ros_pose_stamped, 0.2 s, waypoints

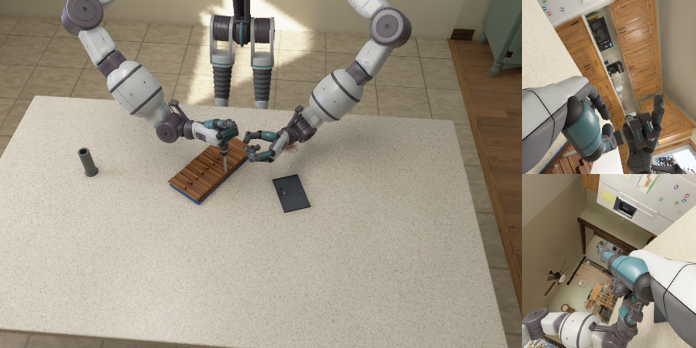R 590 72 252, -45 88 14, 89 45 2, 0, tips 86 116 98, 32 46 83, 7 43 72. L 628 74 181, 14 -97 19, -99 -13 8, 1, tips 24 -42 133, 27 -74 136, 8 -54 92. Base. Camera 1721 210 1376, -63 -4 -77, -8 100 1
right_pose: {position: {x: 0.5898, y: 0.0719, z: 0.2516}, orientation: {x: -0.336, y: -0.565, z: -0.400, w: 0.639}}
right_gripper: {position: 0.0000}
right_thumb: {thumb_x: 0.0862, thumb_y: 0.1164, thumb_z: 0.0983}
right_index: {index_x: 0.0320, index_y: 0.0464, index_z: 0.0831}
right_middle: {middle_x: 0.0068, middle_y: 0.0432, middle_z: 0.0724}
left_pose: {position: {x: 0.6277, y: 0.0740, z: 0.1809}, orientation: {x: 0.499, y: -0.396, z: 0.561, w: 0.528}}
left_gripper: {position: 0.0014}
left_thumb: {thumb_x: 0.0237, thumb_y: -0.0422, thumb_z: 0.1334}
left_index: {index_x: 0.0266, index_y: -0.0736, index_z: 0.1359}
left_middle: {middle_x: 0.0082, middle_y: -0.0543, middle_z: 0.0923}
base: {forward: 0.0000, left: 0.0000, turn_left: 0.000}

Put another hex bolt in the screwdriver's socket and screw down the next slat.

right_pose: {position: {x: 0.5900, y: 0.0719, z: 0.2498}, orientation: {x: -0.335, y: -0.560, z: -0.401, w: 0.643}}
right_thumb: {thumb_x: 0.0834, thumb_y: 0.1182, thumb_z: 0.0983}
right_index: {index_x: 0.0314, index_y: 0.0481, index_z: 0.0796}
right_middle: {middle_x: 0.0069, middle_y: 0.0465, middle_z: 0.0689}
left_pose: {position: {x: 0.6285, y: 0.0741, z: 0.1810}, orientation: {x: 0.499, y: -0.396, z: 0.561, w: 0.528}}
left_gripper: {position: 0.0015}
left_thumb: {thumb_x: 0.0238, thumb_y: -0.0419, thumb_z: 0.1334}
left_index: {index_x: 0.0267, index_y: -0.0731, index_z: 0.1357}
left_middle: {middle_x: 0.0086, middle_y: -0.0540, middle_z: 0.0917}
base: {forward: 0.0001, left: -0.0001, turn_left: 0.000}
